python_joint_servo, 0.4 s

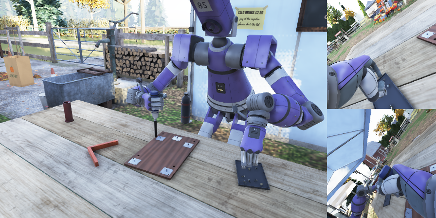R joints 41 39 -13 109 124 -55 19, 432 -71 200, -41 91 5, 91 41 1, 0, tips 35 65 102, 21 38 68, 6 37 67, -9 34 61. L joints 45 47 -14 122 29 -85 41, 497 282 51, 0 0 -100, -99 -17 0, 4, tips 17 -33 106, 18 -61 108, 7 -43 74, -10 -40 66. Torso joints 353. Base. Camera 1186 430 498, -77 -54 -35, -58 82 0
right.servo_j([0.719, 0.674, -0.229, 1.905, 2.160, -0.959, 0.324])
right.gripper.move(0.000)
right.move_thumb(0.035, 0.065, 0.102)
right.move_index(0.021, 0.038, 0.068)
right.move_middle(0.006, 0.037, 0.067)
right.move_ring(-0.009, 0.034, 0.061)
left.servo_j([0.781, 0.823, -0.250, 2.130, 0.503, -1.487, 0.714])
left.gripper.move(0.004)
left.move_thumb(0.017, -0.033, 0.106)
left.move_index(0.018, -0.061, 0.108)
left.move_middle(0.007, -0.043, 0.074)
left.move_ring(-0.010, -0.040, 0.066)
torso.move(0.353)
base.move(0.000, 0.000, 0.000)

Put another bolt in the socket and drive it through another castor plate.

right.servo_j([0.715, 0.673, -0.229, 1.899, 2.158, -0.964, 0.312])
right.move_thumb(0.034, 0.066, 0.102)
right.move_index(0.022, 0.044, 0.058)
right.move_middle(0.006, 0.044, 0.058)
right.move_ring(-0.010, 0.044, 0.054)
left.gripper.move(0.005)
left.move_thumb(0.018, -0.033, 0.106)
